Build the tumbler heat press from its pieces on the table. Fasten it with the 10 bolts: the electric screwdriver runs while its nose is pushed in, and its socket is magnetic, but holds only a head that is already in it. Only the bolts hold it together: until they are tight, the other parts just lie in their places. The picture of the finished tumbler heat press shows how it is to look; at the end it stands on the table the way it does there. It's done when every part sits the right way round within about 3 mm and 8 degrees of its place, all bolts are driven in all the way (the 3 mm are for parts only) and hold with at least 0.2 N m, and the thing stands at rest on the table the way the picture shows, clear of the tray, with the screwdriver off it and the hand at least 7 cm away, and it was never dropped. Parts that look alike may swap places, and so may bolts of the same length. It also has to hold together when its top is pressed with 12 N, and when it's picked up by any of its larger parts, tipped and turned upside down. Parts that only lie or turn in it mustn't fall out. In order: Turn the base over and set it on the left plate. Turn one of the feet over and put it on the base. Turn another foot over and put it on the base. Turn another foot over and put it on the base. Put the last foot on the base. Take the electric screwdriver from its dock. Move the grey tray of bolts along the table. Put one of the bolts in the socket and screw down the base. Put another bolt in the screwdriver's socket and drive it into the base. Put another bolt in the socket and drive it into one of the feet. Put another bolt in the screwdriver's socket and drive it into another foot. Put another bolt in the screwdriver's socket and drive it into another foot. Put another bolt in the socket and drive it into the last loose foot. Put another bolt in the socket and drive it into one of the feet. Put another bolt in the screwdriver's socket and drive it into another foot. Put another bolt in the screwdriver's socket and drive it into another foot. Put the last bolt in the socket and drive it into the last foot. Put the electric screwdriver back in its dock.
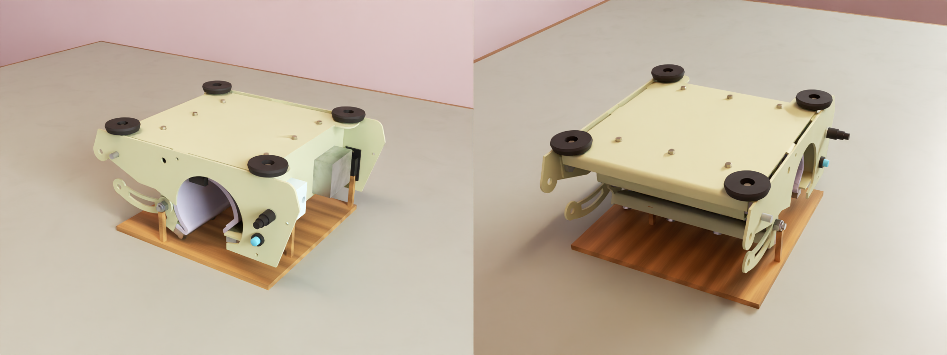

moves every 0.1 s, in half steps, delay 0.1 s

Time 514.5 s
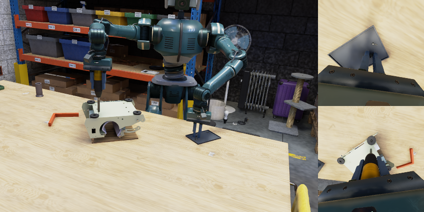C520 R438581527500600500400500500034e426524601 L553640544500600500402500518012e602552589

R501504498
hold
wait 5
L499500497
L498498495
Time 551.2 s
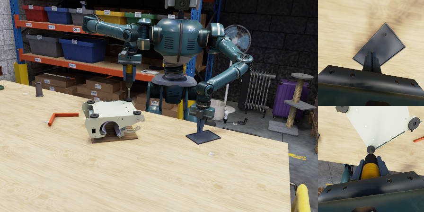C520 R466583576500600500400500499034e408522622 L557635547500600500589500454002e611556593

hold
hold
hold
R500508500
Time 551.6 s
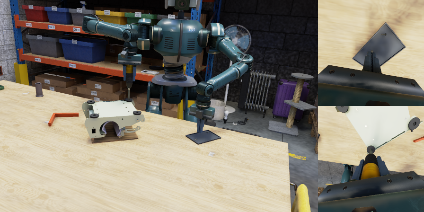C520 R466583576499600500400499499034e408522622 L557635547500600500589500454002e611556593

hold
hold
hold
R498508499
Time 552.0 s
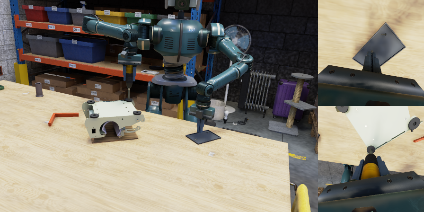C520 R466583576499600500400499499034e408522622 L557635547500600500589500454002e611556593

hold
hold
hold
hold
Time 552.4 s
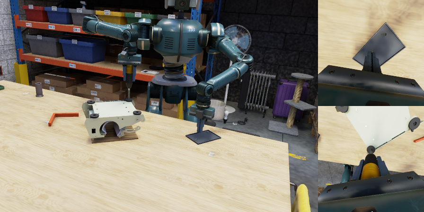C520 R466583576500600500400500499034e408522622 L557635547500600500589500454002e611556593

hold
hold
hold
hold
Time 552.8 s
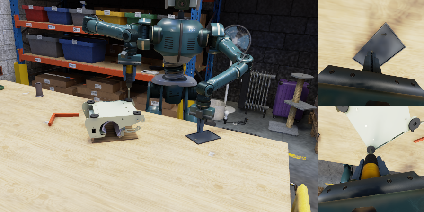C520 R466583576500600500400500499034e408522622 L557635547500600500589500454002e611556593

hold
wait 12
R500504500 L498500499501496503500
R500498500 L493498501502490505500
R503488499 L484494505500480512500
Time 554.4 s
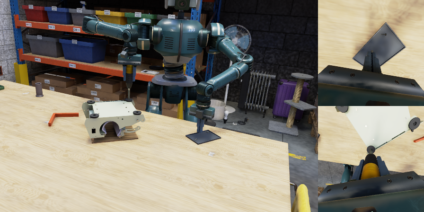C520 R466583576500600500400500499034e408522622 L556635547499600501590501456002e612557593

R506476497 L471490507500468521500
R522464489 L463484509503456529500
R542464482 L457480513507448533500
R560474473e541472450 L454480514509444537500
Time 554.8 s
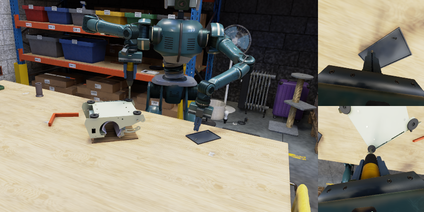C520 R469578575500600500400500500034e410520619 L550632549483599500597517481002e616559595

R575482466 L450478512513444539500
R586486463 L450476512517446539500
R590490460 L453476511520446538500
R584492464 L453476511525448538500
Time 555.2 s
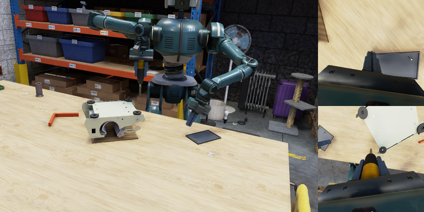C520 R485575567499600500400499499034e424515605 L540627551457590498588542523002e621563600

R571496470 L452474513528450540500
R550500479 L451474514531454540500
R529504488 L454474514533454541500
R512504495 L455474512537458541500
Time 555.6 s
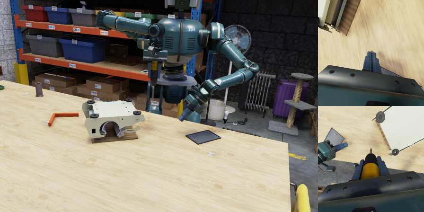C520 R498574562499600501400499499034e433514598 L531623553437578496562554556002e623568603

L455472512540460540500
R500498500 L455470512542464541500
R500498500 L455470512545466543500
L458472511546470541500
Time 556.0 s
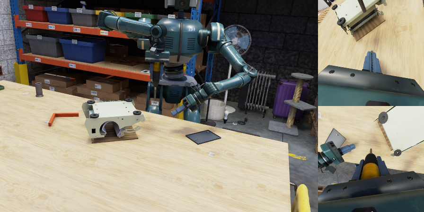C520 R500575561500600500400500499034e434515598 L520616556417555493521544587002e622577609

L457472513549474540500
L455474512547478539500
L452478508541484534500
L450482505530488525500
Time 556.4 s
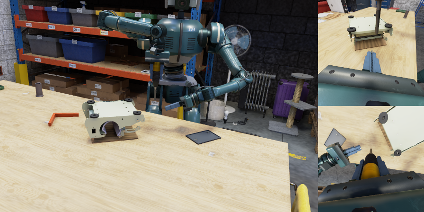C520 R500575561500600500400500499034e434515597 L512611558406534492498516599002e619583613

L449488502519494515500
L457494499510496507500
L471498498
L485500499
